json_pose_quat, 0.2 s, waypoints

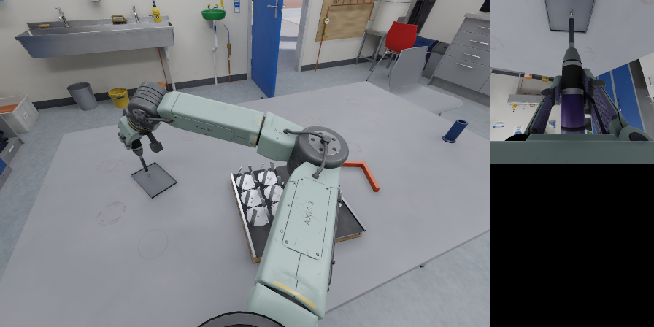R 791 315 161, 47 55 -69, -75 66 2, 32. Base. Camera 240 -4 543, 74 -3 -67, -4 -100 0
{"arm": {"position": [0.791, 0.315, 0.161], "rotation": [0.356, -0.373, 0.840, 0.169], "gripper": 0.032}, "base": [0.000, 0.000, 0.000]}

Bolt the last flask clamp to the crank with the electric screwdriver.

{"arm": {"position": [0.791, 0.317, 0.147], "rotation": [0.357, -0.374, 0.839, 0.170], "gripper": 0.020}, "base": [0.000, -0.001, 0.000]}
